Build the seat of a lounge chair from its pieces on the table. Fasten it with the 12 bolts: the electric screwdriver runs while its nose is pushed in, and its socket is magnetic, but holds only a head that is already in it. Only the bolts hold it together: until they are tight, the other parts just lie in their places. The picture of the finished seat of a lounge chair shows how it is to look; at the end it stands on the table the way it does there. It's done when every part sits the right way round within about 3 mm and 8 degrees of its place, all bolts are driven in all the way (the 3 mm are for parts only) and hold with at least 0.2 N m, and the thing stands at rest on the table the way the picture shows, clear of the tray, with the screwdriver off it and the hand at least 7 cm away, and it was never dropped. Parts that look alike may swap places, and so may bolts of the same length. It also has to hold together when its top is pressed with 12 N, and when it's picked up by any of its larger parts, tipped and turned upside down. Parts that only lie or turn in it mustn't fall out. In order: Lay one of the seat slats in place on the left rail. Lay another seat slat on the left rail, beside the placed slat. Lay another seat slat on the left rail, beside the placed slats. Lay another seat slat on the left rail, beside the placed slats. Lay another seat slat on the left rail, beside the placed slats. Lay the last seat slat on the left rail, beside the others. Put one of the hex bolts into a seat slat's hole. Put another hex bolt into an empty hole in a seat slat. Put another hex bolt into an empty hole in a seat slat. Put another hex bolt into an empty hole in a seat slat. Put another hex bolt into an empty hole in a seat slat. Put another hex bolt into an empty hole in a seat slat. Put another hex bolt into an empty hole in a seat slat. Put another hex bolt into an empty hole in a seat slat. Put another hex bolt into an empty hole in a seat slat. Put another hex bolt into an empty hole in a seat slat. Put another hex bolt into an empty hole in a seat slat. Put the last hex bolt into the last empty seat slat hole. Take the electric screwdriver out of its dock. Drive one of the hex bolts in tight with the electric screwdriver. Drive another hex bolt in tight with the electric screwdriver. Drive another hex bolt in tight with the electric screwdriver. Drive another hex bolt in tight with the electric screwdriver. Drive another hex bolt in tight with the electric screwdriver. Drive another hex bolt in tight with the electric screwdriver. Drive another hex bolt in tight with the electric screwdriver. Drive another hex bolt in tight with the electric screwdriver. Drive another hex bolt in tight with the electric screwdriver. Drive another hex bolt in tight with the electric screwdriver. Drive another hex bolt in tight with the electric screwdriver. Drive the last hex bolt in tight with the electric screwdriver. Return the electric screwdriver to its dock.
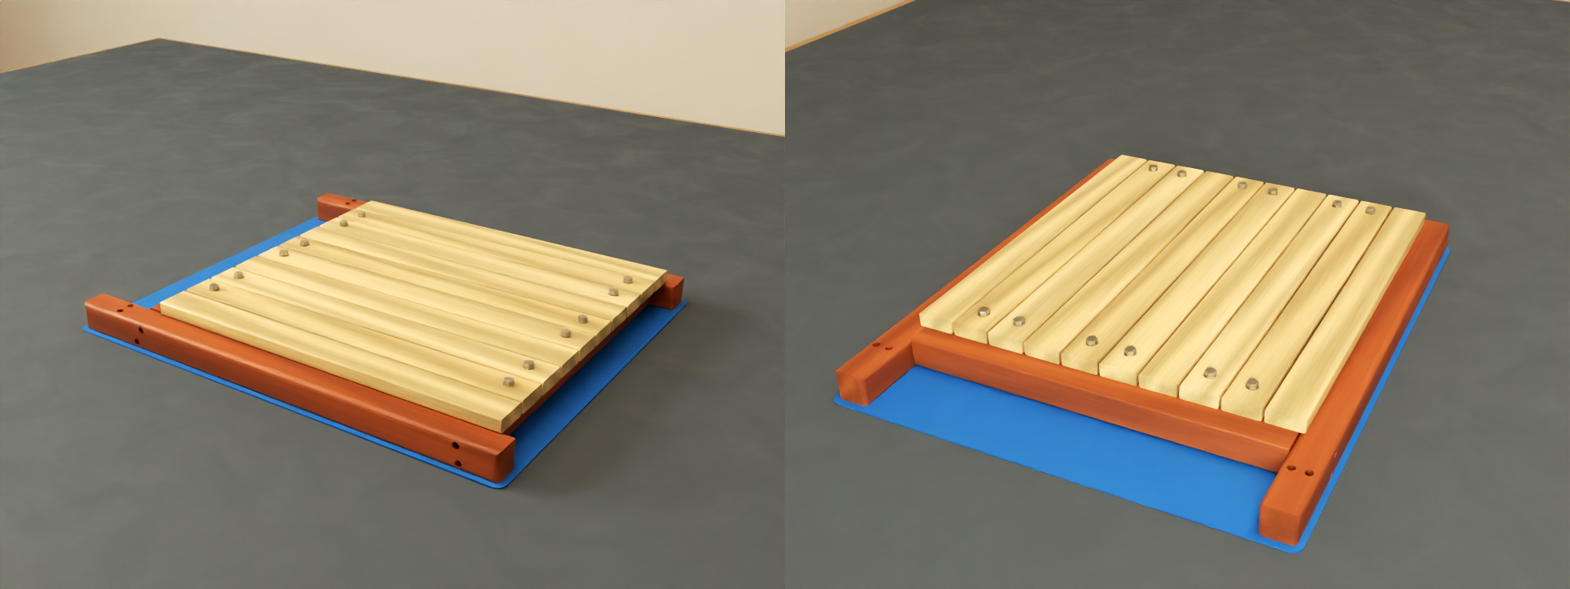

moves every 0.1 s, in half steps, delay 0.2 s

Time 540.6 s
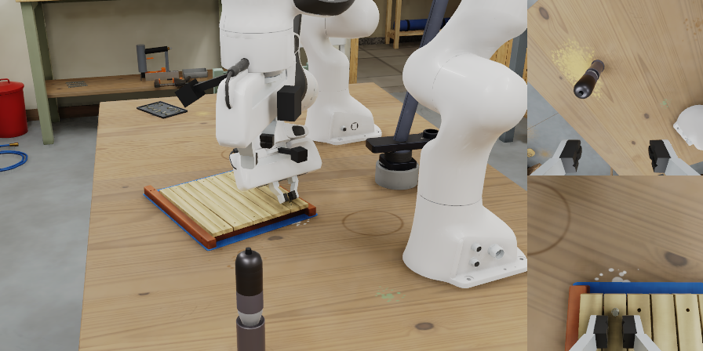C523 R515645556531583454416500445012e530509633 L501574444500600500531500595060e598490507

hold
hold
hold
hold
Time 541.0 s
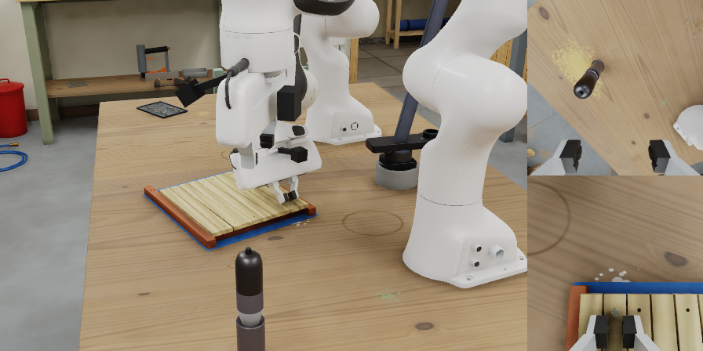C523 R515645556531583454416500445012e530509633 L501574444500600500531500595060e598490507

hold
hold
hold
hold
